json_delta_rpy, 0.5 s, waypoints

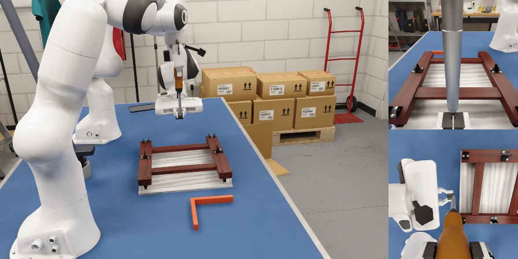R 401 167 326, 3 1 -100, 0 -100 -1, 35. L 399 182 142, 0 -97 -25, -100 0 0, 2. Camera 319 -1138 618, 9 92 -38, 99 -11 -3

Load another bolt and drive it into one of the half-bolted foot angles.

{"right": {"position": {"x": 0.0, "y": 0.0, "z": -8.3}, "grip": 0.00}, "left": {"position": {"x": 0.3, "y": -0.5, "z": 0.2}, "rotation": {"roll": -0.1, "pitch": -0.1, "yaw": 0.1}, "grip": 0.00}}
